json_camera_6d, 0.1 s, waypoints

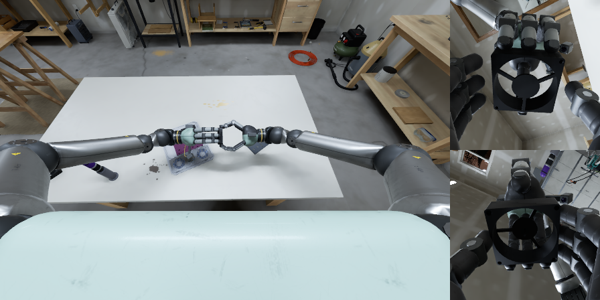R -8 -58 648, -100 2 0, 2 100 1, 63, tips 0 -41 145, 23 40 147, 0 40 147, -23 40 146. L -37 -58 648, 100 -2 1, -1 -1 100, 83, tips 0 52 145, 23 -50 147, 0 -50 147, -23 -50 147. Base. Head 0 60. Camera 765, 0 -50 -87
{"right": {"position": [-0.008, -0.058, 0.648], "rotation": [-0.004, -0.007, 1.000, 0.022, 1.000, 0.007], "gripper": 0.063, "thumb": [0.000, -0.041, 0.145], "index": [0.023, 0.040, 0.147], "middle": [0.000, 0.040, 0.147], "ring": [-0.023, 0.040, 0.146]}, "left": {"position": [-0.037, -0.058, 0.648], "rotation": [0.021, 1.000, 0.005, -0.009, -0.005, 1.000], "gripper": 0.083, "thumb": [0.000, 0.052, 0.145], "index": [0.023, -0.050, 0.147], "middle": [0.000, -0.050, 0.147], "ring": [-0.023, -0.050, 0.147]}, "base": [0.000, 0.000, 0.000], "head": [-0.002, 1.049]}

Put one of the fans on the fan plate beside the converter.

{"right": {"position": [-0.008, -0.058, 0.648], "rotation": [-0.001, -0.002, 1.000, 0.026, 1.000, 0.002], "gripper": 0.049, "thumb": [0.000, -0.031, 0.143], "index": [0.023, 0.035, 0.146], "middle": [0.000, 0.035, 0.146], "ring": [-0.023, 0.034, 0.147]}, "left": {"position": [-0.037, -0.059, 0.648], "rotation": [0.009, 1.000, -0.002, -0.015, 0.002, 1.000], "gripper": 0.084, "thumb": [0.000, 0.052, 0.145], "index": [0.023, -0.050, 0.147], "middle": [0.000, -0.051, 0.147], "ring": [-0.023, -0.051, 0.147]}, "base": [0.000, 0.000, 0.000], "head": [-0.001, 1.046]}
